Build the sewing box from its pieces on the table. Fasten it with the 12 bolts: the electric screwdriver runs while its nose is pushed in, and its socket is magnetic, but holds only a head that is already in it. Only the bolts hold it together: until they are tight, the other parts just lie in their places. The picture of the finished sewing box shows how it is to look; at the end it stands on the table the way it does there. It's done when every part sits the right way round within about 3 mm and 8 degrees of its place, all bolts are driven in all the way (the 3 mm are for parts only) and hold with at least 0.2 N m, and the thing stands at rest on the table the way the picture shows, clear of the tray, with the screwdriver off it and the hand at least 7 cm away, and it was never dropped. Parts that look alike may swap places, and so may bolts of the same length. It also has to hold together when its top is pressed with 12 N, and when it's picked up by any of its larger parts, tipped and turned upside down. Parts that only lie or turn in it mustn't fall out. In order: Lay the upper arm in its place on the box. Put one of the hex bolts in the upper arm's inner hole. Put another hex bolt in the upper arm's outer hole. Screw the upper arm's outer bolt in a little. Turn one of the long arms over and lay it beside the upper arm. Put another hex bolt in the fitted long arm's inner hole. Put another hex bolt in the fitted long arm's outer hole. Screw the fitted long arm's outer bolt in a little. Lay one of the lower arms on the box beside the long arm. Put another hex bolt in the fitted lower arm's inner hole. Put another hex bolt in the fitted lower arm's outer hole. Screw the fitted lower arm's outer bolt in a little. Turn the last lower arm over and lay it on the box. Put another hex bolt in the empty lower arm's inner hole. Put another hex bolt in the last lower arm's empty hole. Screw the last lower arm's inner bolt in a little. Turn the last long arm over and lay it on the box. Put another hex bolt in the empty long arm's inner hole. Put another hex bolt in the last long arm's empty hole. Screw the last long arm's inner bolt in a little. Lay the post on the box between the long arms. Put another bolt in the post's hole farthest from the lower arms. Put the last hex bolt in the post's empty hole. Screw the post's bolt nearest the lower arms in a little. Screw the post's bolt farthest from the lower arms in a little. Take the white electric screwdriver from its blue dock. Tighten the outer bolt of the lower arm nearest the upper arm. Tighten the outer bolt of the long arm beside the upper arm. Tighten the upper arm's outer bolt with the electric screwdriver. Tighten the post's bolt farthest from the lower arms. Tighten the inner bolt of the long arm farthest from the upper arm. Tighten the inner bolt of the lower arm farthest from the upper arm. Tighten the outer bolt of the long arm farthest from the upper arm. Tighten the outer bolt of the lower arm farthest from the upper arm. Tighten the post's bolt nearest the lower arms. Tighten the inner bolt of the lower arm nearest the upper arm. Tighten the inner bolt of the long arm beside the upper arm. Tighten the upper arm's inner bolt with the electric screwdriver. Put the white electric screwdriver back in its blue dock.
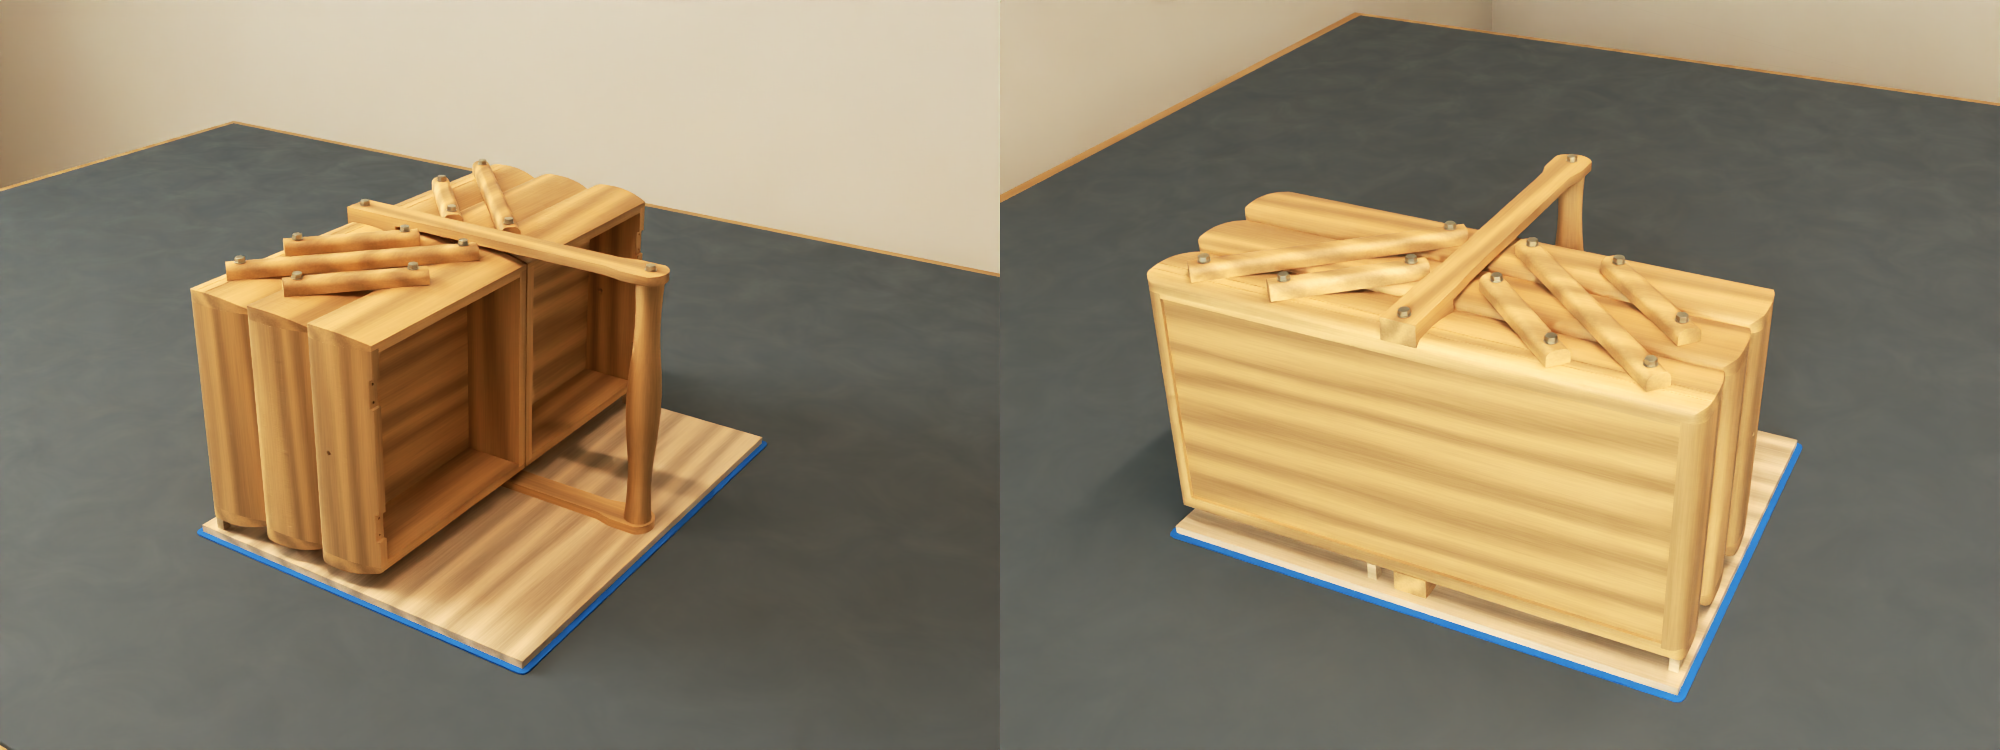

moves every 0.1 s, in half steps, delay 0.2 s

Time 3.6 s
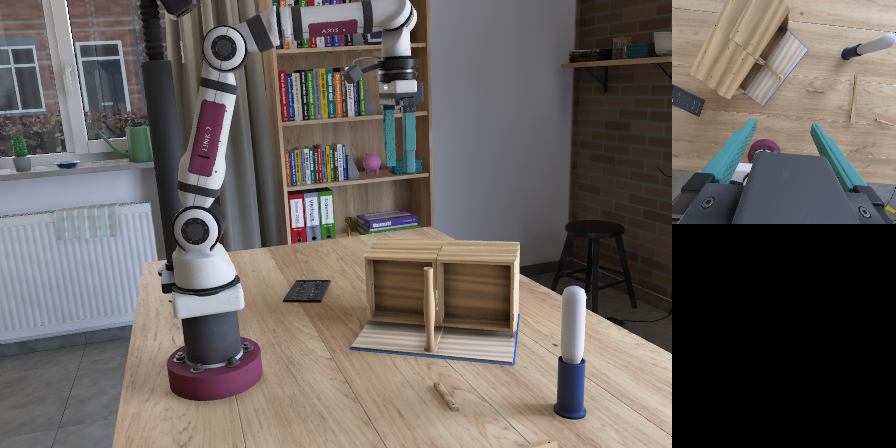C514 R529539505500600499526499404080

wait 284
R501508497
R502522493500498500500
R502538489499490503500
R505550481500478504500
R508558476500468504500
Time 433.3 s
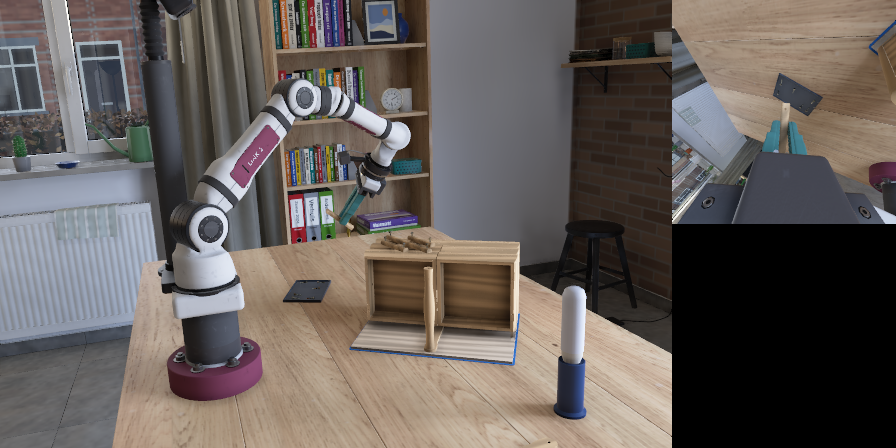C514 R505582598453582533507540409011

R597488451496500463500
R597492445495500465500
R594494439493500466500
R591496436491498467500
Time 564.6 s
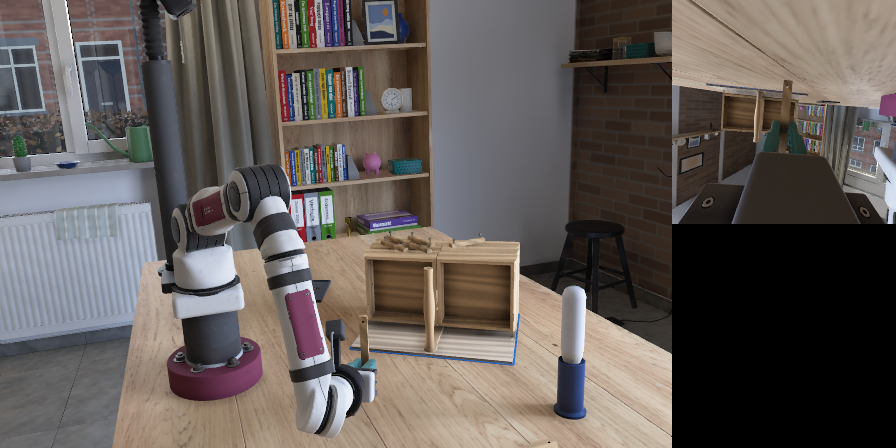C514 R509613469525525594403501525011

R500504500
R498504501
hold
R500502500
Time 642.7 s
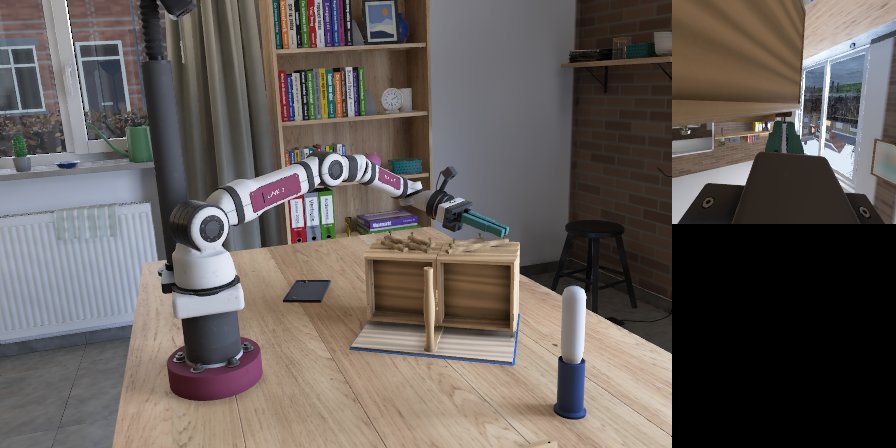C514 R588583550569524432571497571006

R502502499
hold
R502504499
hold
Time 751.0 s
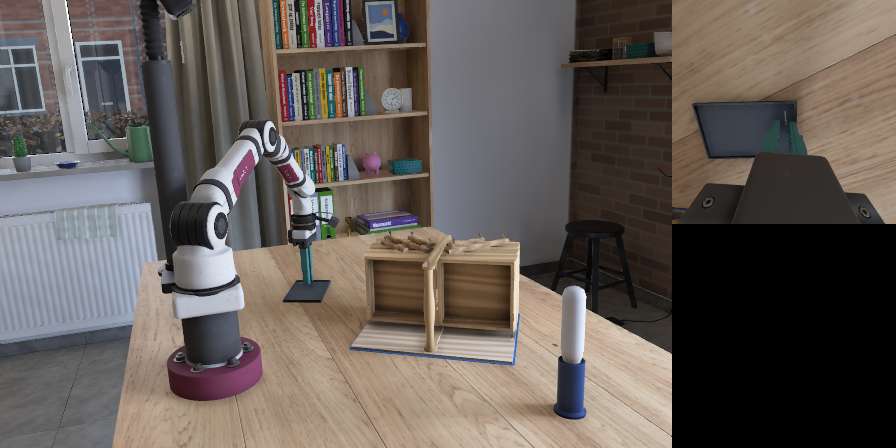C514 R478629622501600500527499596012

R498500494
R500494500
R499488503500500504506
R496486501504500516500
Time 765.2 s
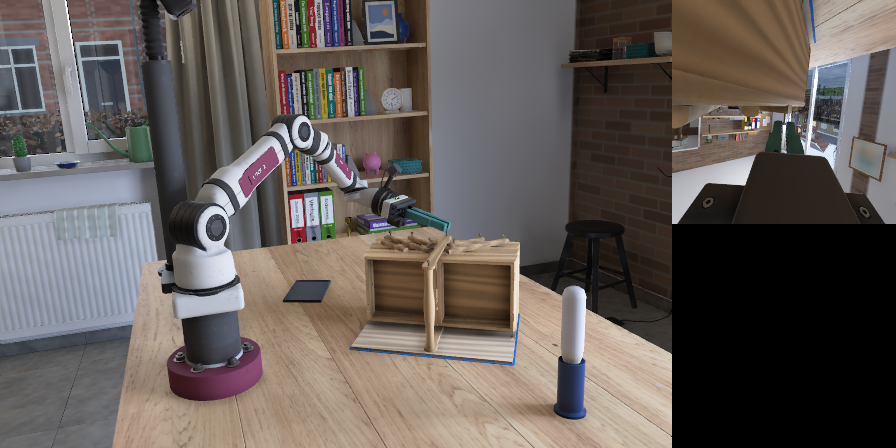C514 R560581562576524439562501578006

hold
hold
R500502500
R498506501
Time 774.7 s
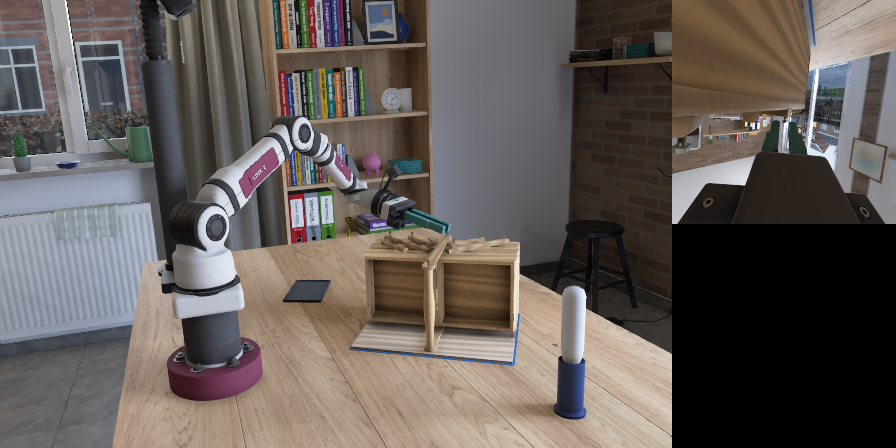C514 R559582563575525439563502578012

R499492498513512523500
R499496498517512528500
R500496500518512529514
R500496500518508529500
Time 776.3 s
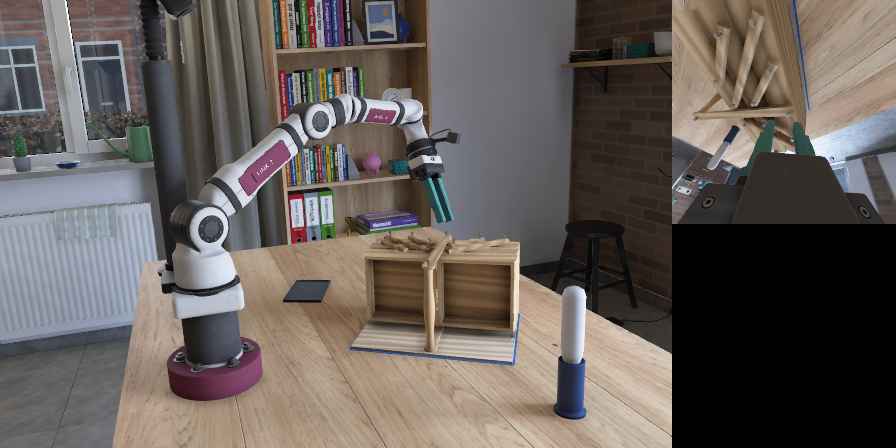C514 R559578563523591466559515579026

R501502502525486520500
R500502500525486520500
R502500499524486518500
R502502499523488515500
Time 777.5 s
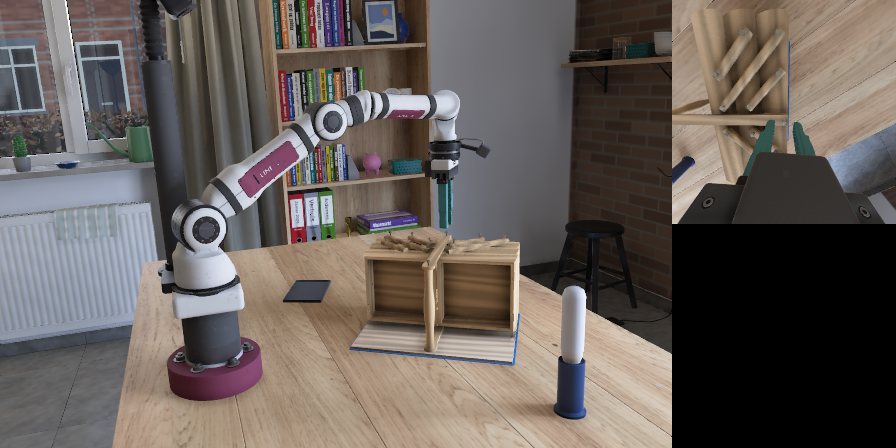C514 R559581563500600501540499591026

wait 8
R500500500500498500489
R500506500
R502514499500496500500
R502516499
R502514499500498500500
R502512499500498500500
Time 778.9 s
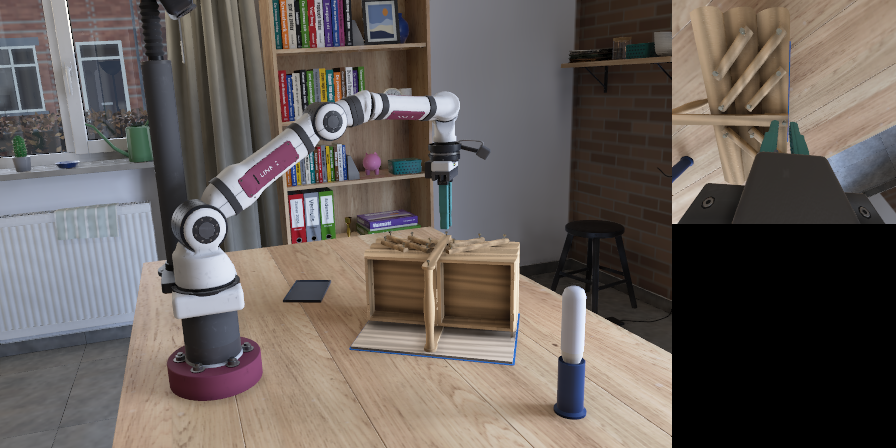C514 R559582563501600501539499592015

R502510499
hold
hold
R500500500500500500492
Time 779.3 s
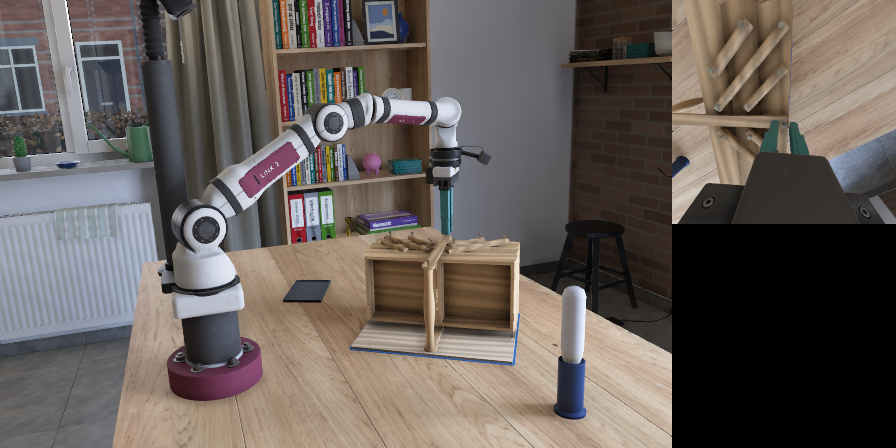C514 R559585563500600501538499593015

hold
hold
R500500500500500500497
hold
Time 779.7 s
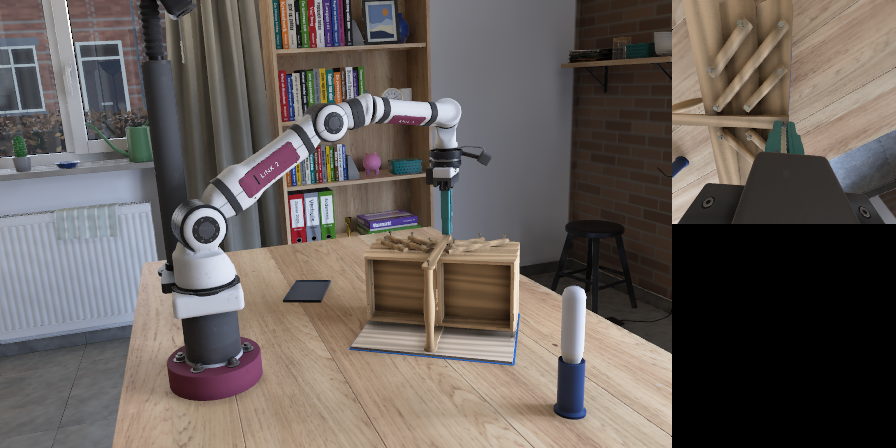C514 R559585563500600501538499593006

R500502500
R500504500500498500500
R498504501
R496506501
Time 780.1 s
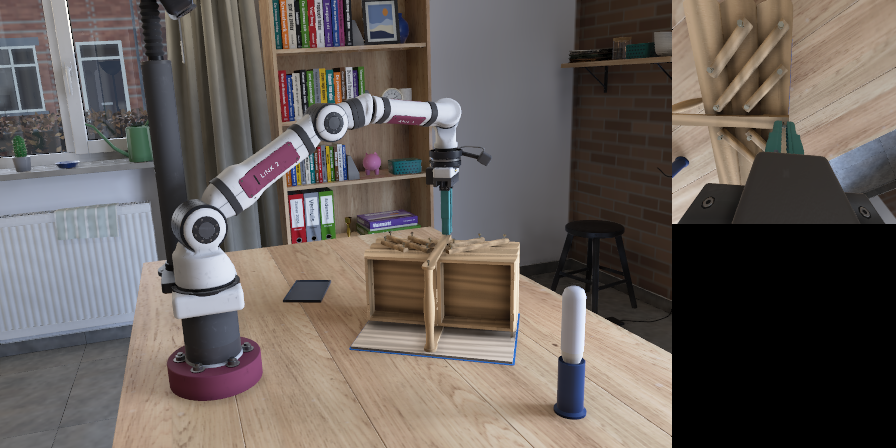C514 R559585563500600501538499593006

R496506501500530500500
R496506501501574502500
R496508501501602502500
R496508501501610502500
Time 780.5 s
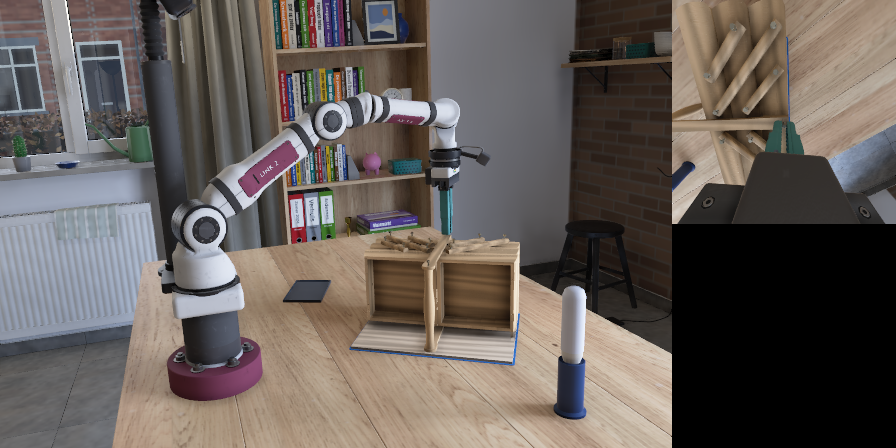C514 R559585563502600500550499586006

R497506503501612502500
R497506503501612504500
R498506505501612504500
R500506504503612501507
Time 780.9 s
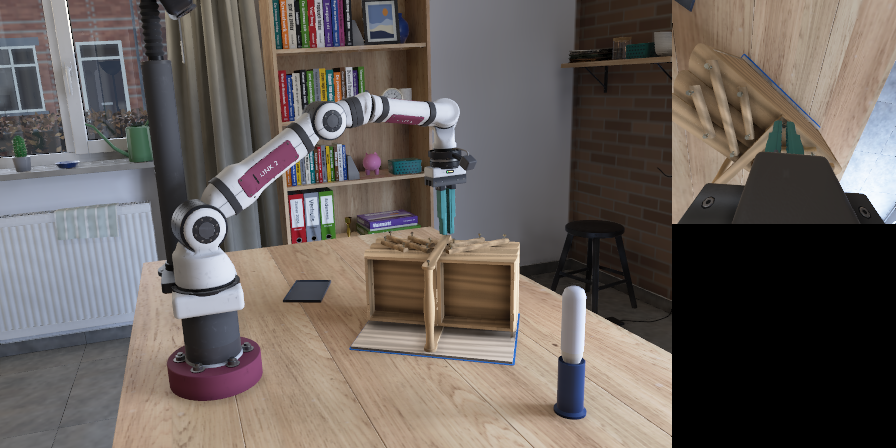C514 R559585563502600499597499524006

R500506504503612501500
R500506504503612501500
R500506504502610499500
R501504502500612500500
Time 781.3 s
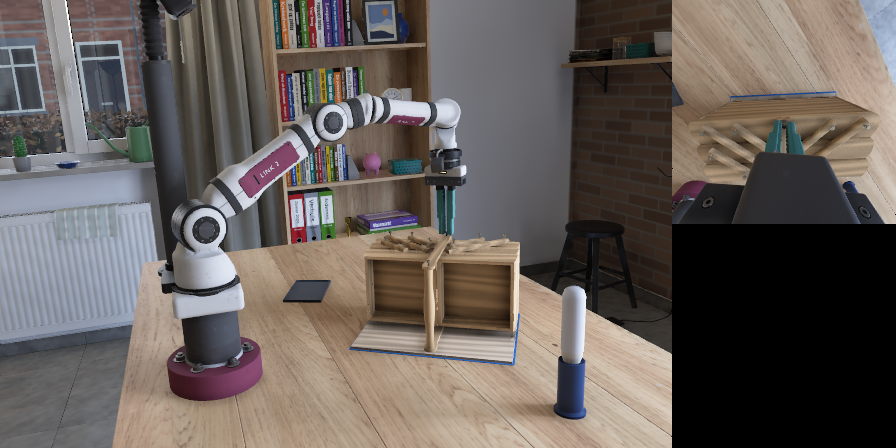C514 R559585563500600499589499455006

R500502500500612500500
R500502500500612500500
R499502498500610500500
R499502498503610501500
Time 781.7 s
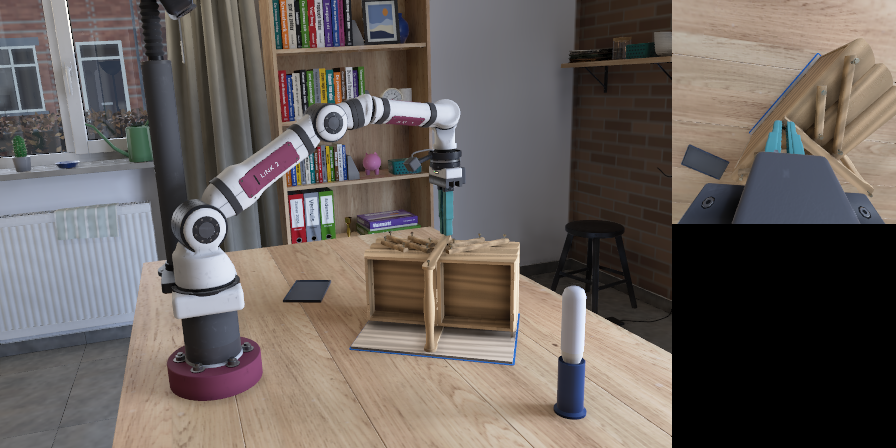C514 R559586564500600499529499404006

R498502501503610501500
R498502501501610502500
R498502501500610500500
R498502501500610500500
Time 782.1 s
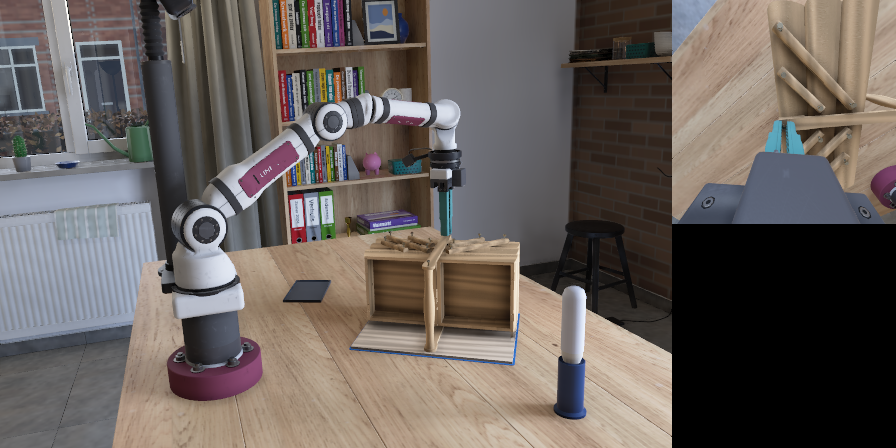C514 R559586563500600500443499418006

R499502503501610502500
R499502503503610501500
R499502503502610499500
R501500502500610500500
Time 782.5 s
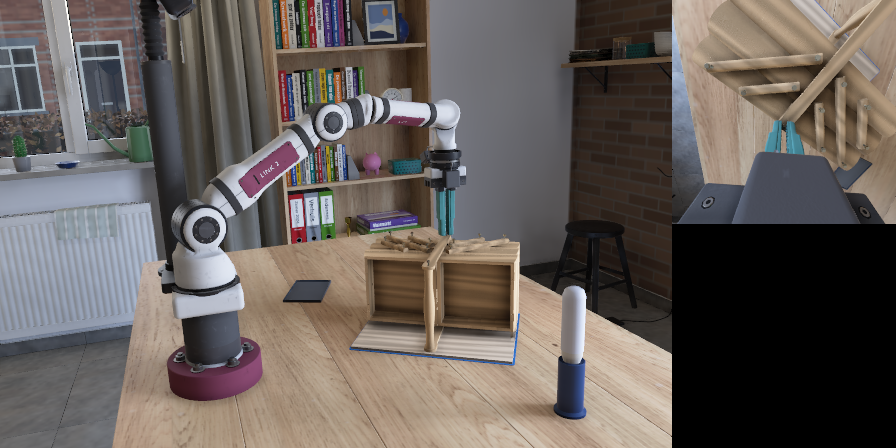C514 R559586563499600499403499475006

R501500502500610500500
R501500502500610500500
R501500502502610499500
R501500502502608499514
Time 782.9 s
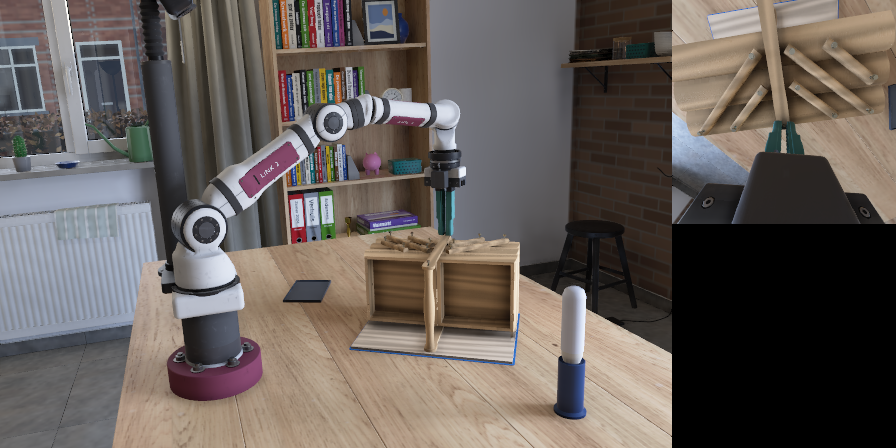C514 R559586563499600500415499553006

R500500500500578500506
R500498500500536500500
hold
hold
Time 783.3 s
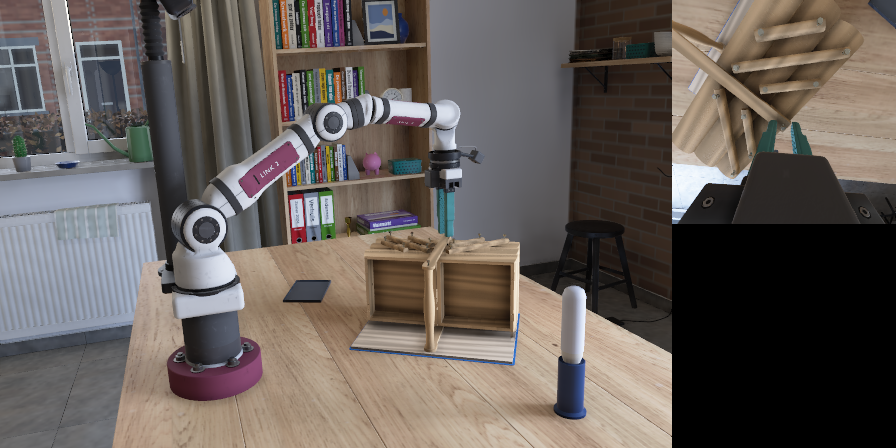C514 R559586563500600501471499596020

hold
hold
hold
R500496500
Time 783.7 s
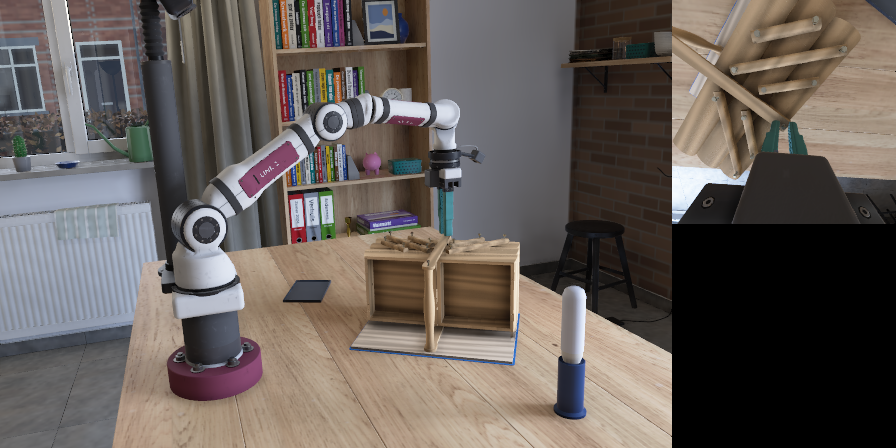C514 R559586563500600501475499597012

R500496500500470500500
R500498500500428500500
R500500500500400500500
R500500500500394500500
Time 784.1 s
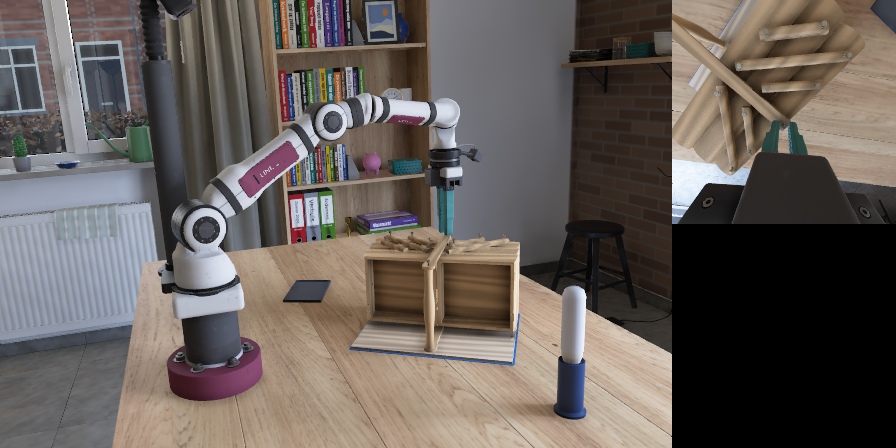C514 R559585563500600501460499592012

R500500500500394500500
R500500500500392500500
R500500500500392500500
R500500500500394500500
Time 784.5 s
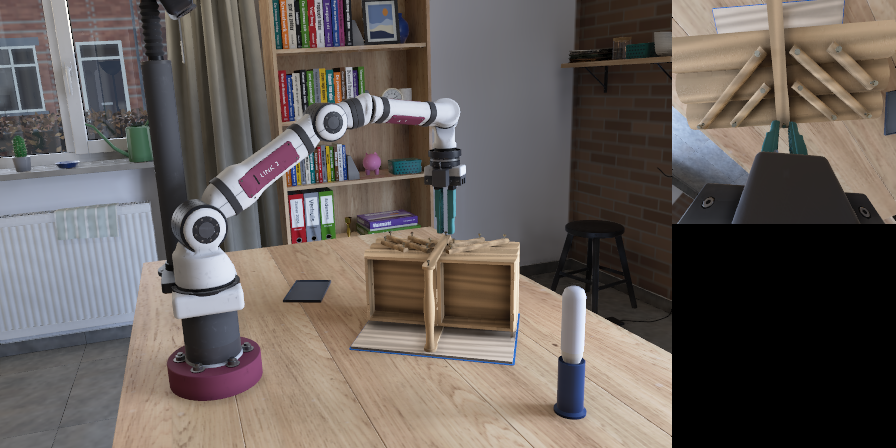C514 R559585563499600500407499538012

R499500498500394500500
R499500498500392500500
R500500500500392500500
R500500500500394500500
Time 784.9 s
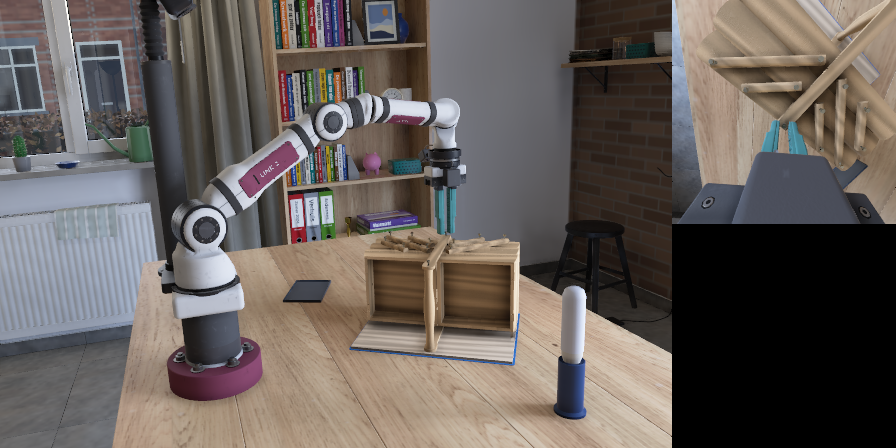C514 R559585563499600500404499471012

R500502500500394500500
R500500500500392500500
R500500500500392500500
R499498498500394500500
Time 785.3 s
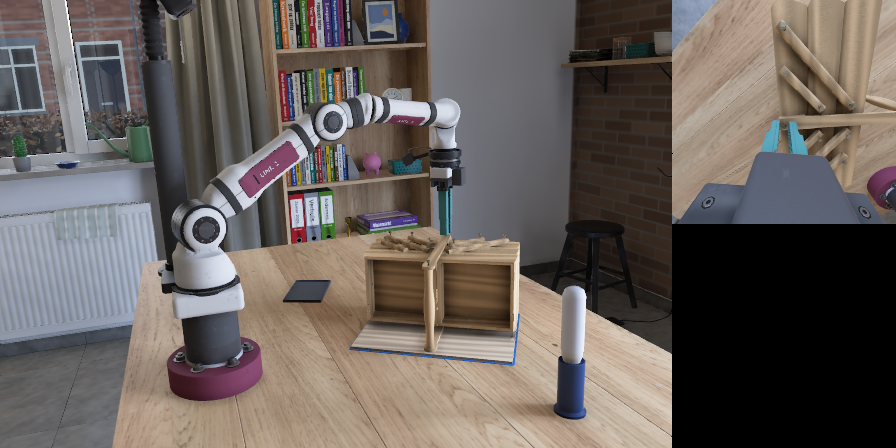C514 R559585564499600500462499407012

R499500498500424500500
R500500500
R500500500499494498500
R500500500499500498494
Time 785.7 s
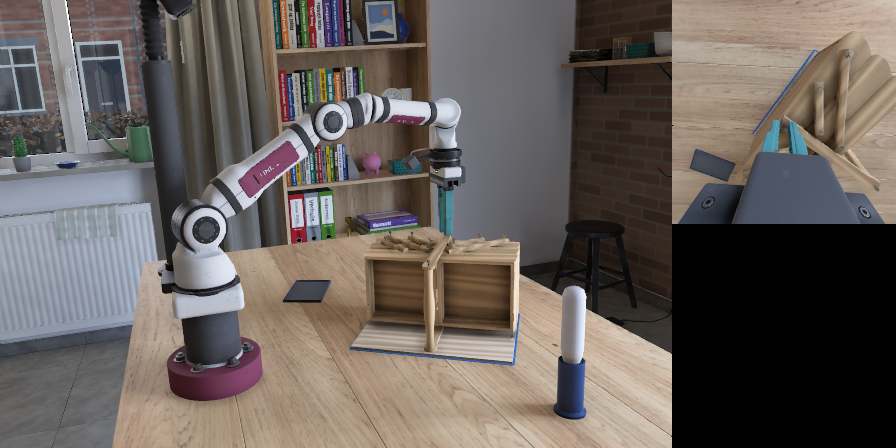C514 R559585564499600500524500403012

R500500500500500500500
hold
hold
hold
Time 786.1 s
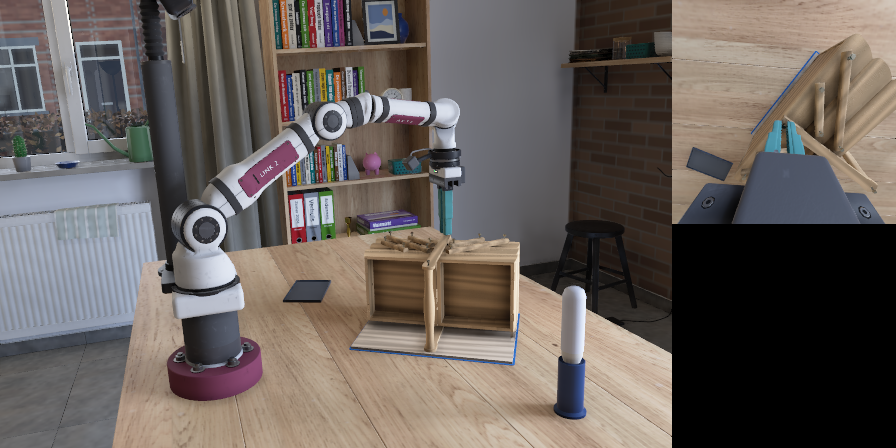C514 R559585564500600499525499403006

R500502500
R501504502
R503506501500528500500
R502504499500568500500
R500504500500596500500
R498504501500604500500
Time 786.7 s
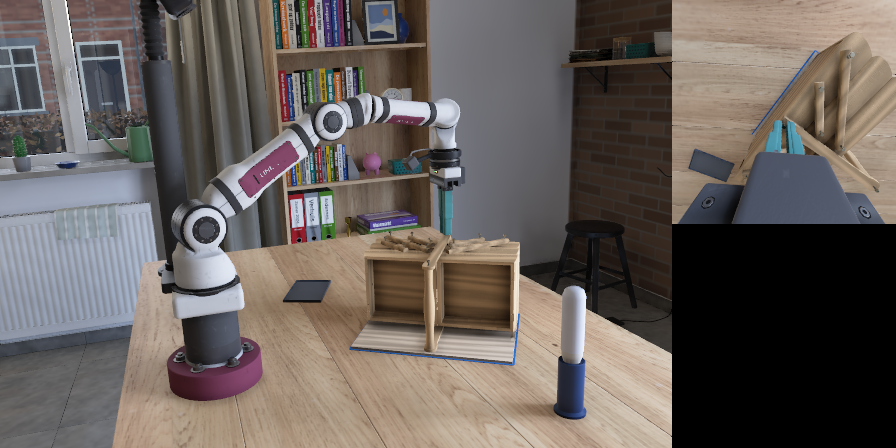C514 R559585564500600499518499402006

R498504501500602500500
R498504501501602502500
R498504501501604502500
R500504500501602502500
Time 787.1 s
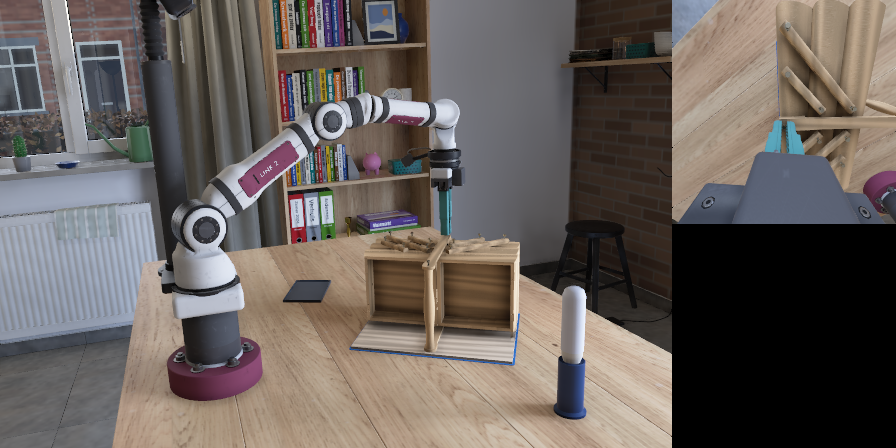C514 R559585564500600499449499414006

R500502500500574500500
R500502500500534500500
hold
hold
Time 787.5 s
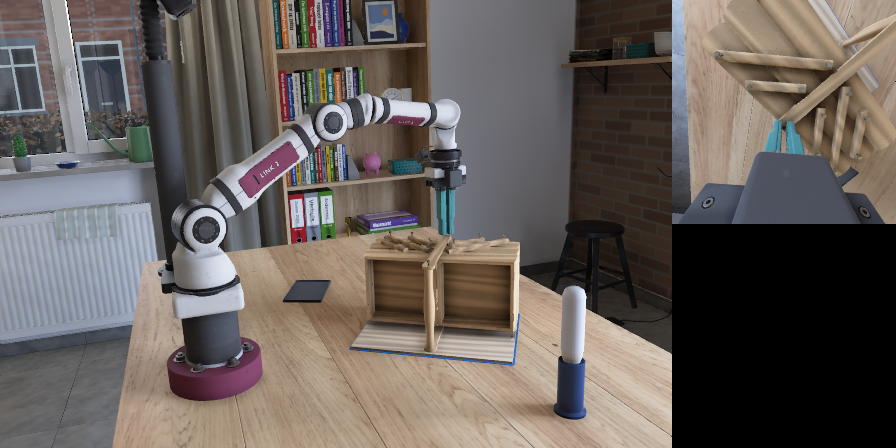C514 R559585563499600500406499465006

hold
hold
hold
hold
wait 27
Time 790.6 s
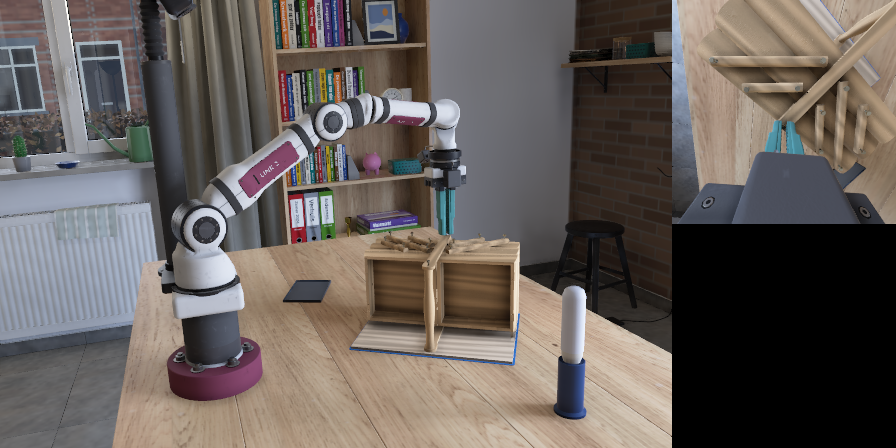C514 R559585563499600500405499468006

hold
hold
R500502500500500500508
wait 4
R498492501
R497484499500502500500
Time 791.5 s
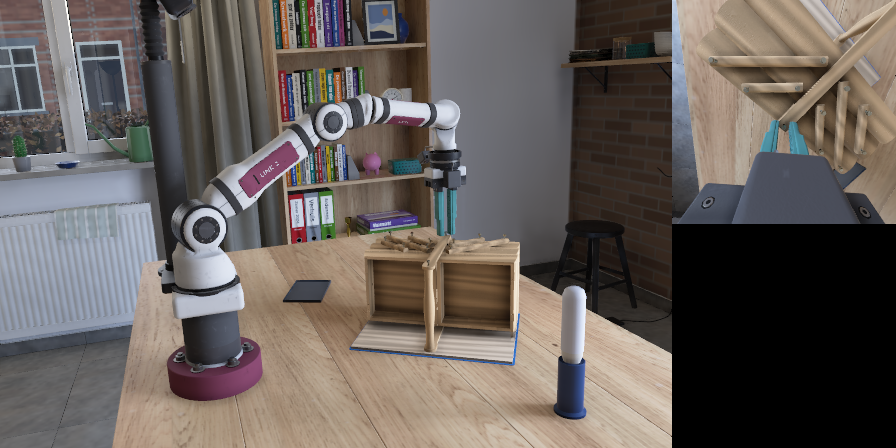C514 R559586563499600500405499468014

R498476494500500500500
R495470481500492500500
R484472455500480500500
R475476430499470503500
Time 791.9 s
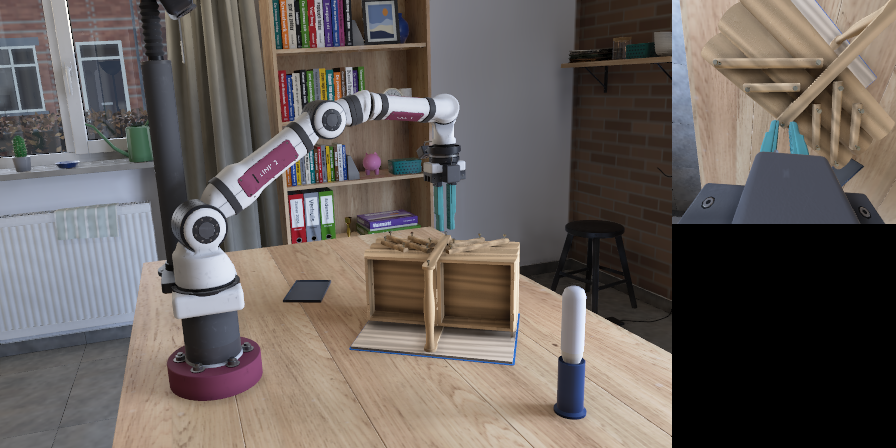C514 R559582562499600500405499468014

R471478415497464503500
R466482408497462503512
R464492402499462503500
R461500399499464503500
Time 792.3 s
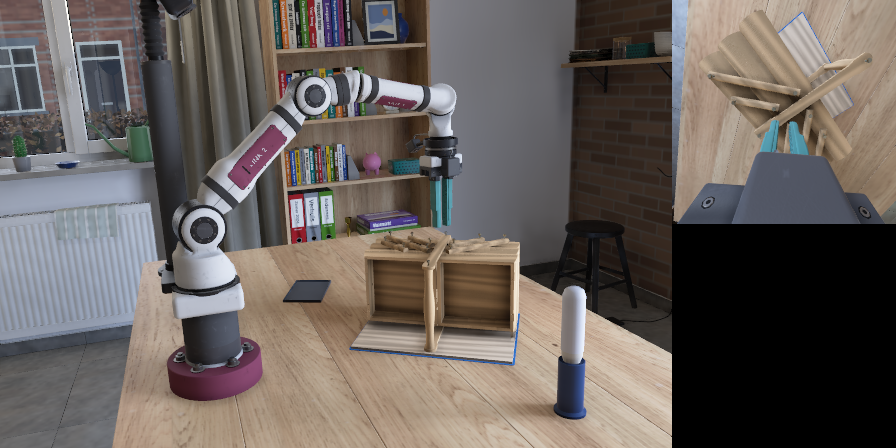C514 R555577550499600500413499450014

R462504397498464501500
R464508398498466501500
R470512413498470501500
R478516433498474501500
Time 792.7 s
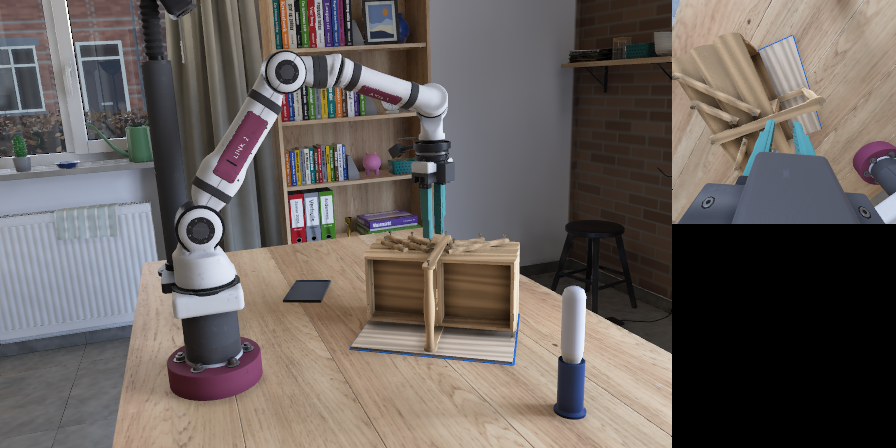C514 R546577526499600500432500427026

R488518458498482501500
R493518477498480501500
R496510489498448501500
R499502496498412501500
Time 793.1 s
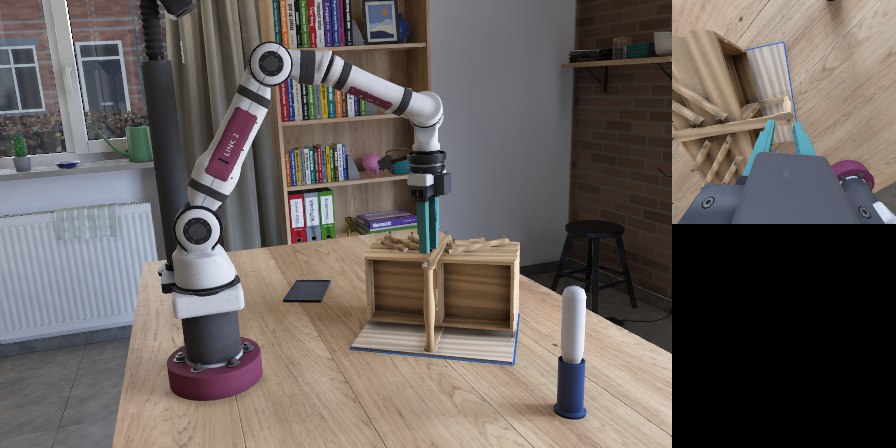C514 R542580514500600500445500417026

R499500498498396501500
R500500500500394500500
R500500500500392500500
R499500498500392500500
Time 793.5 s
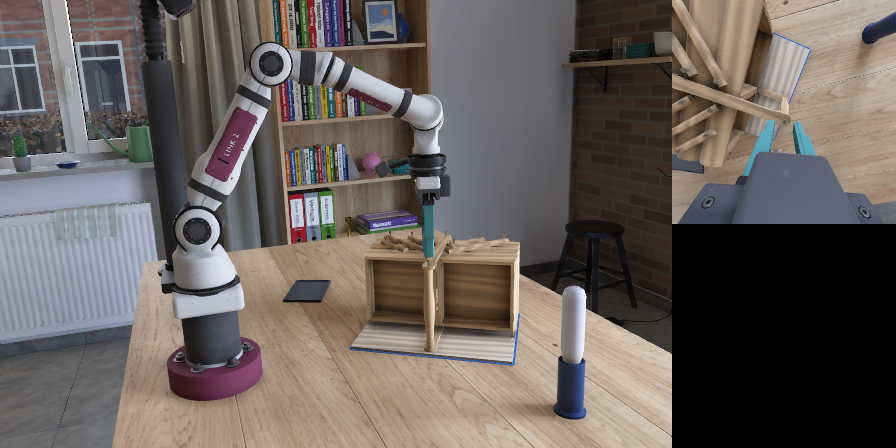C514 R542581514500600499504499400026

R499500498500394500500
R500498500499394498500
R500498500499392498500
R500500500500392500500
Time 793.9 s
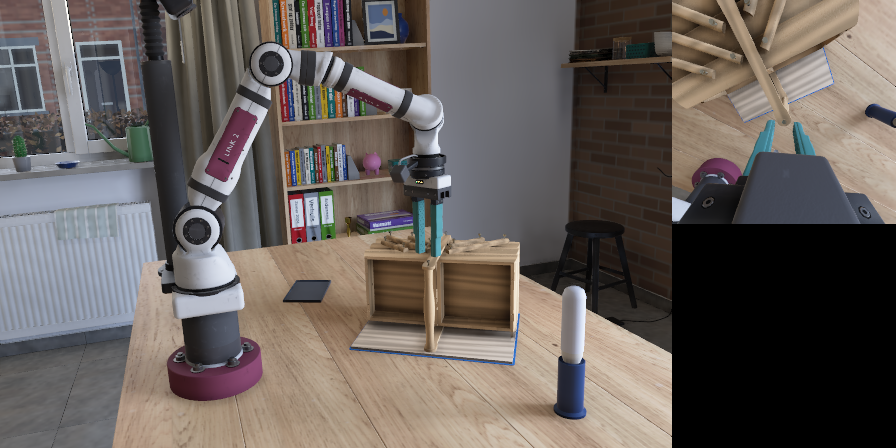C514 R541581513500600500573500432026

R500500500500394500500
R500500500499394498500
R500500500499392498500
R500500500500392500500
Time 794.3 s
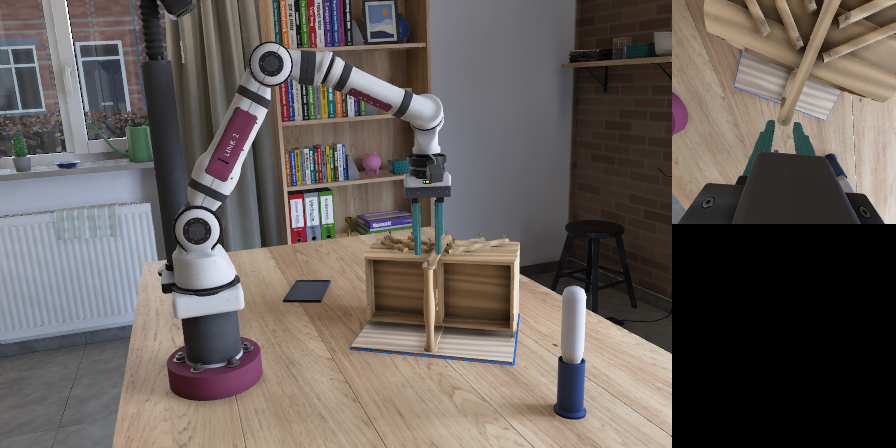C514 R541581513500600500600500504026

R500500500500394500500
R499500498499404498500
R499498498499440498500
R500498500
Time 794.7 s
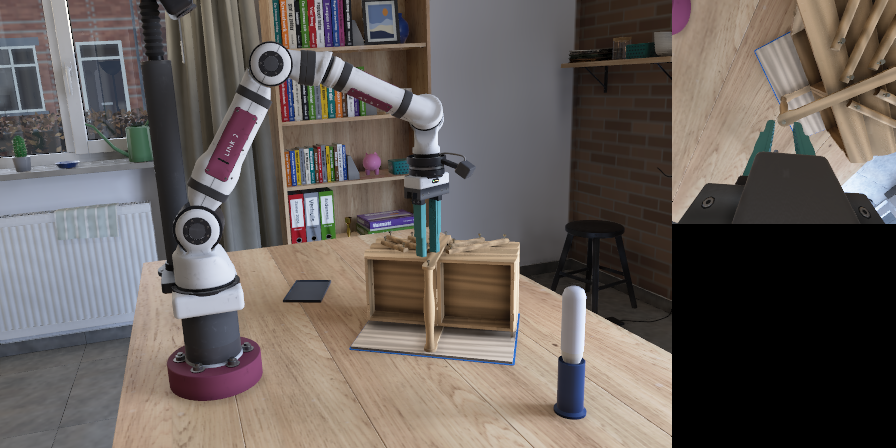C514 R541581513500600500575500567026

hold
hold
hold
hold
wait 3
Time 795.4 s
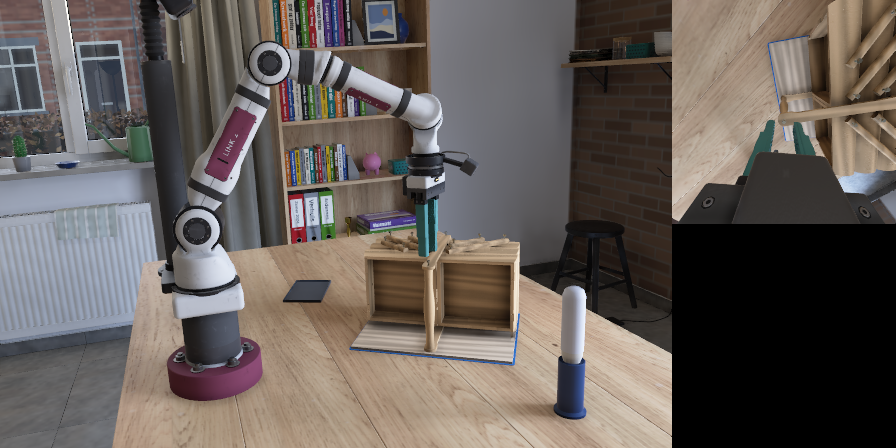C514 R541581513501600500555499584026

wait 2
R500502500500500500489
R500508500500498500500
R500518500
R500518500500498500500
R502514499500498500500
R502510499
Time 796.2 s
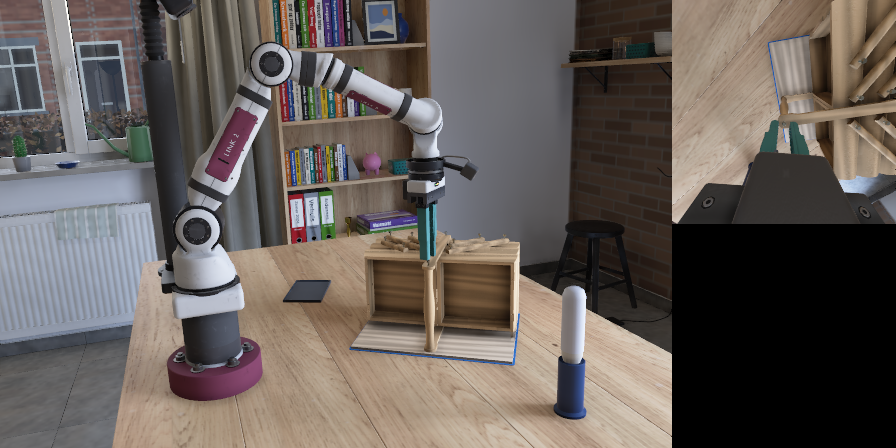C514 R541582513501600500554499584015

R503508501500498500500
R503506501
hold
hold
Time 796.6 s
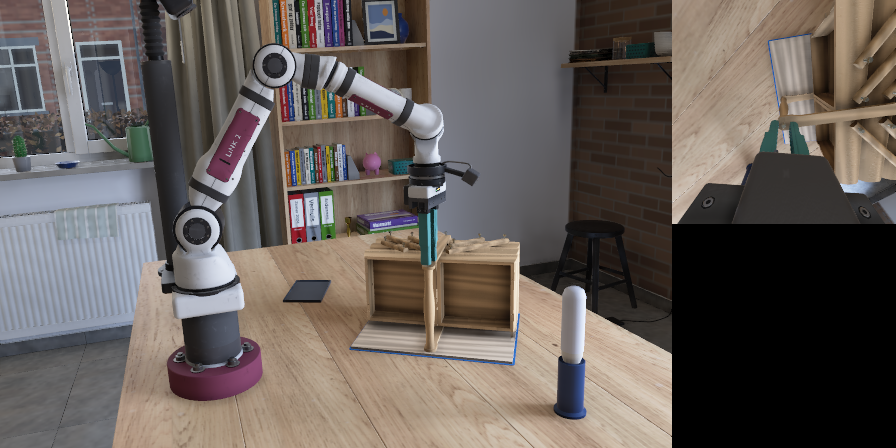C514 R541585513500600500553499585015

R500500500500500500491
hold
hold
hold
hold
